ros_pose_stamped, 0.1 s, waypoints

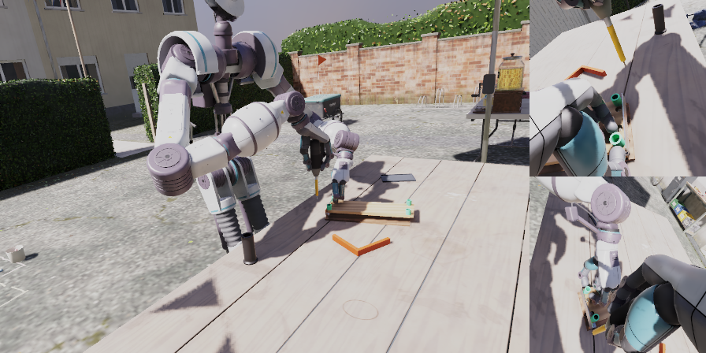R 415 -20 982, -4 -11 -99, 50 86 -11, 18, tips 23 39 153, 34 75 154, 9 81 154. L 424 104 800, -16 -9 -98, -50 87 0, 11, tips 24 -36 133, 26 -80 135, 9 -55 92. Base. Camera 1056 -1065 1352, -61 73 -31, 78 61 -11
right_pose: {position: {x: 0.4151, y: -0.0196, z: 0.9824}, orientation: {x: -0.258, y: -0.965, z: 0.056, w: 0.007}}
right_gripper: {position: 0.0184}
right_thumb: {thumb_x: 0.0230, thumb_y: 0.0393, thumb_z: 0.1527}
right_index: {index_x: 0.0341, index_y: 0.0750, index_z: 0.1536}
right_middle: {middle_x: 0.0087, middle_y: 0.0812, middle_z: 0.1539}
left_pose: {position: {x: 0.4242, y: 0.1042, z: 0.8000}, orientation: {x: 0.258, y: -0.962, z: 0.023, w: 0.088}}
left_gripper: {position: 0.0113}
left_thumb: {thumb_x: 0.0241, thumb_y: -0.0358, thumb_z: 0.1332}
left_index: {index_x: 0.0259, index_y: -0.0803, index_z: 0.1349}
left_middle: {middle_x: 0.0089, middle_y: -0.0548, middle_z: 0.0923}
base: {forward: 0.0000, left: 0.0000, turn_left: 0.000}

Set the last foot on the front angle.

right_pose: {position: {x: 0.4161, y: 0.0052, z: 0.9866}, orientation: {x: -0.260, y: -0.964, z: 0.055, w: 0.005}}
right_gripper: {position: 0.0038}
right_thumb: {thumb_x: 0.0237, thumb_y: 0.0634, thumb_z: 0.1446}
right_index: {index_x: 0.0327, index_y: 0.0690, index_z: 0.1516}
right_middle: {middle_x: 0.0080, middle_y: 0.0610, middle_z: 0.1438}
left_pose: {position: {x: 0.4292, y: 0.1073, z: 0.8231}, orientation: {x: 0.259, y: -0.962, z: 0.022, w: 0.087}}
left_gripper: {position: 0.0081}
left_thumb: {thumb_x: 0.0241, thumb_y: -0.0393, thumb_z: 0.1332}
left_index: {index_x: 0.0259, index_y: -0.0773, index_z: 0.1349}
left_middle: {middle_x: 0.0089, middle_y: -0.0548, middle_z: 0.0924}
base: {forward: -0.0003, left: 0.0000, turn_left: 0.000}
